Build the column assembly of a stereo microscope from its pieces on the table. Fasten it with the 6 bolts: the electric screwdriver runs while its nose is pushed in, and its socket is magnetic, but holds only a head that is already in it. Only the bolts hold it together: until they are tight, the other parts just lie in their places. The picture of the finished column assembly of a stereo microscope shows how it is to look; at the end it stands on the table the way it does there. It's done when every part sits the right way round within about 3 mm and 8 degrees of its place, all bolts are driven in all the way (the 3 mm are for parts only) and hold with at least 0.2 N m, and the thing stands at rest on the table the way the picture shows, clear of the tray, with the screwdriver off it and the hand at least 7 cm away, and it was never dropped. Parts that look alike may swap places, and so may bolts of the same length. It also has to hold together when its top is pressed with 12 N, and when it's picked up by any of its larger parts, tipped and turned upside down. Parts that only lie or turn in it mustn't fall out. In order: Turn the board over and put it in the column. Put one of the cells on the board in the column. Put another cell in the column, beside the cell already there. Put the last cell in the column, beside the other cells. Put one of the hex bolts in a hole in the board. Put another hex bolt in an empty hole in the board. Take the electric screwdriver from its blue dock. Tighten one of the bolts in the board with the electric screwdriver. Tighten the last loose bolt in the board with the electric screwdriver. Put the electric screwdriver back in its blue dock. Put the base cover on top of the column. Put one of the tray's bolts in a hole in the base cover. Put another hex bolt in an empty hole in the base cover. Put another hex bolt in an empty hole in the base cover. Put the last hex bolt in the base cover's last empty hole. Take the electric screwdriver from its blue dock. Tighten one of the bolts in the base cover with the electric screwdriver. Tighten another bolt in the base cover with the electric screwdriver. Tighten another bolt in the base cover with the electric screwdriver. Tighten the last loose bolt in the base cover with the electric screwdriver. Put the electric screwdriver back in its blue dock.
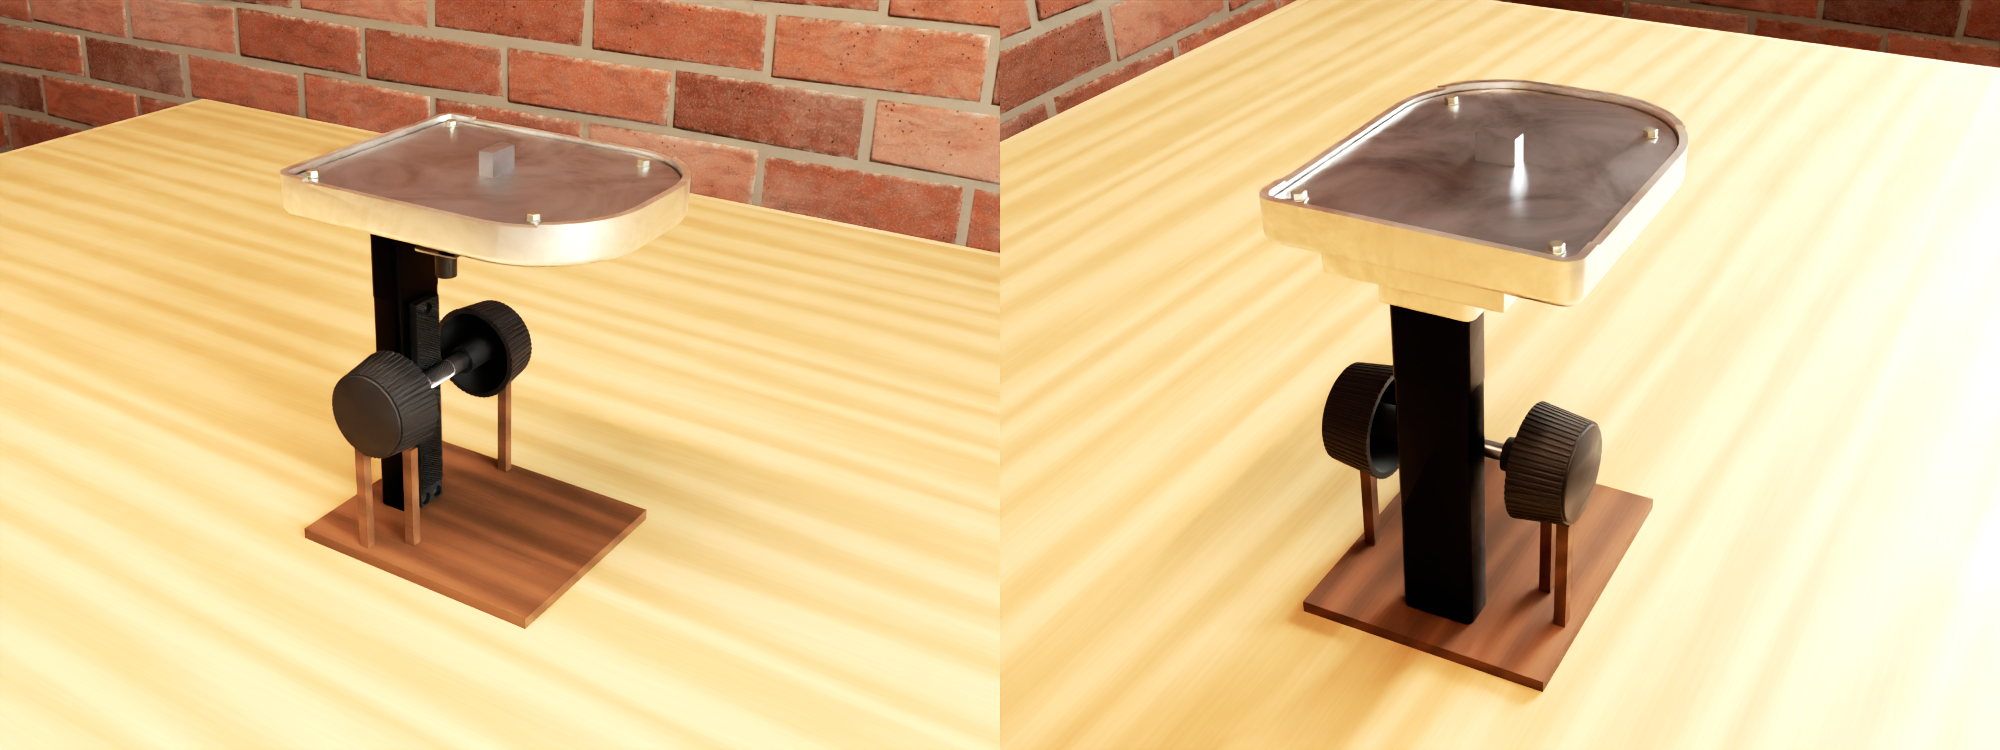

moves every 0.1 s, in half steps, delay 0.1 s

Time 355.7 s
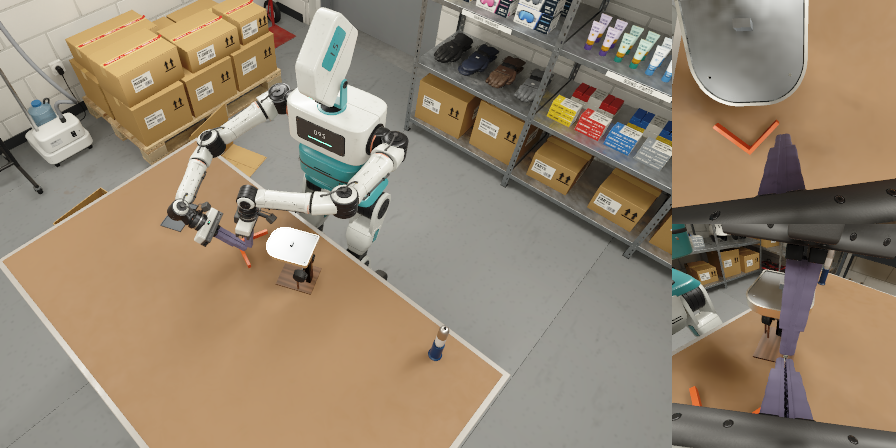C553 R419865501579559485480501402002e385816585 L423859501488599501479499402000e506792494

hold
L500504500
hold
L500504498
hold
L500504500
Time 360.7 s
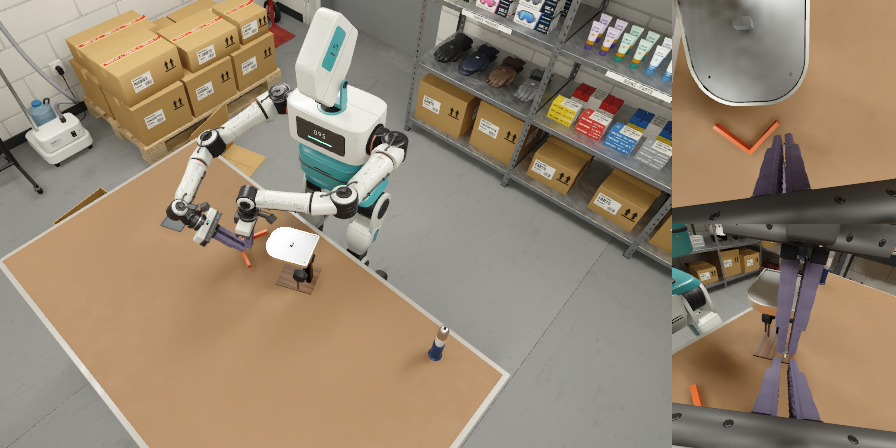C553 R418866502579559485480501402012e385816585 L423859501489599501479499402005e506791493

R453514524513508506500 L524454488498514498500
R443518537522512509500 L534444484497522496500
R435522551530518513500 L549436478497532496500
R430522558535524517500 L561438474497538494500
R425522563539528518500 L570450469495540495500
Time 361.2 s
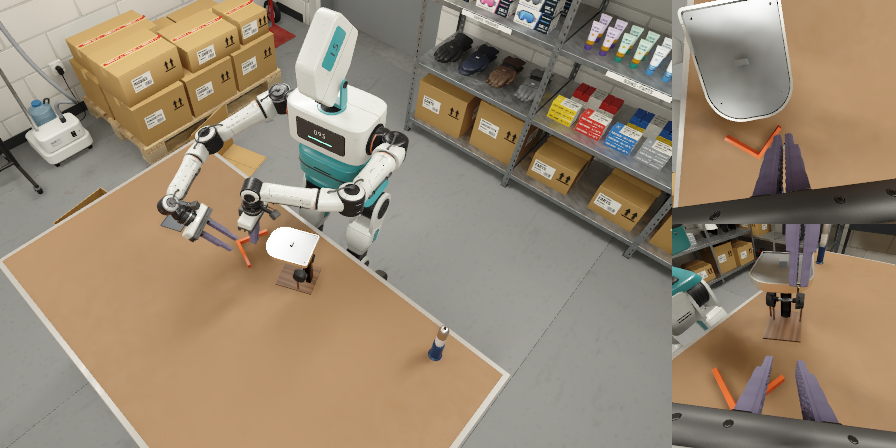C553 R403870511572568487468517407036e381813591 L432845496490600501459497409005e515784489

R424524567540530520500 L578468465497540492500e559478478
R424524567540532522500 L585484458497540492500
R425526566538534522500 L590496457497540494500
R425526566536536523500 L594508457497540494500
R424526567534538523500 L593516459499540494500
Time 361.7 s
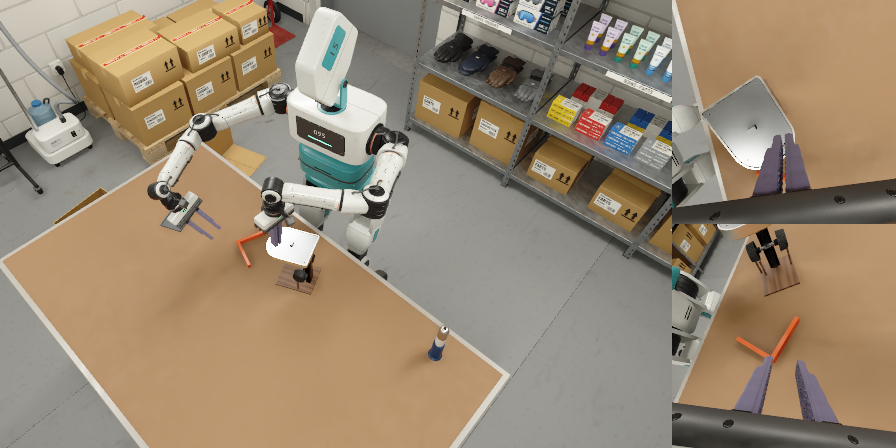C553 R384876528557582495440537429036e376808600 L452838487495600500430496429005e530781484

R424524567532538525500 L581526463499536494500
R424524567530538526500 L566532469499532494500
R424524569526538526500 L549534478499524494500
R424524569524540526500 L530528485499514496500
R424524569525542528500 L513522492500506498500
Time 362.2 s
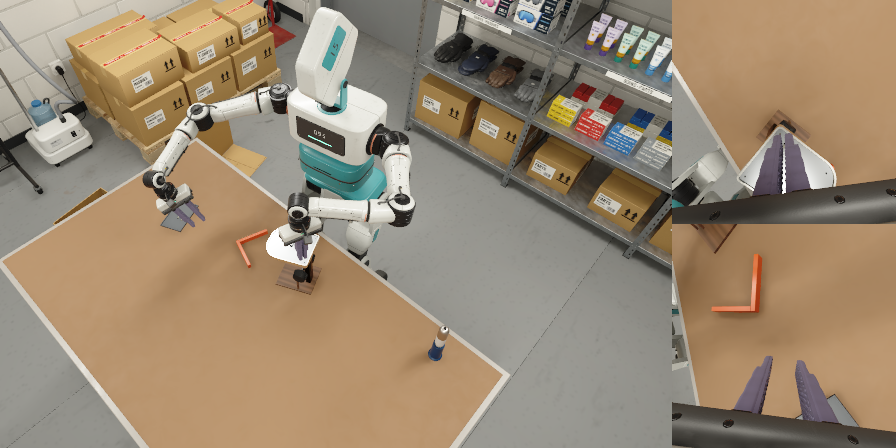C553 R361884549534594504410533472036e373804612 L473846477499600500411499455005e548787481

R424524569523542529500 L504514497
R426524568519540529500
R431524564517536528500
R441528552512532522500
R454532540509524519500e499500506
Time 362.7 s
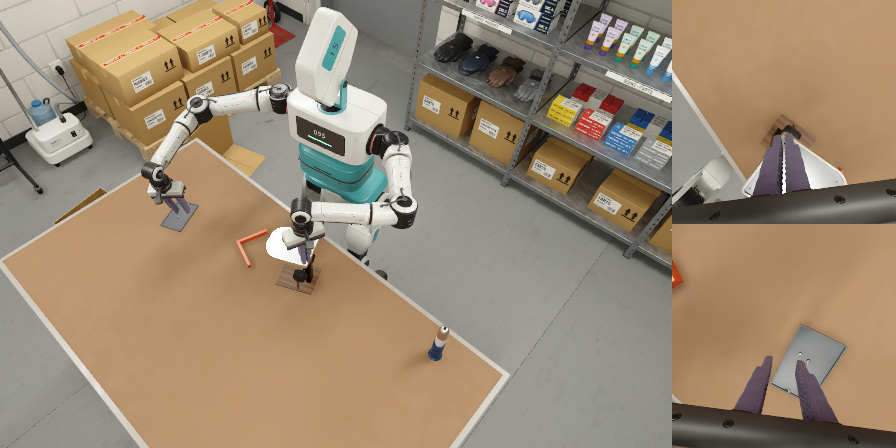C553 R342890567512598514401510513036e372803619 L474849477500600499410499457005e549788480

R470532525506514513500
R485528510503508506500
R495524505500504502500
R498516500
R500506500
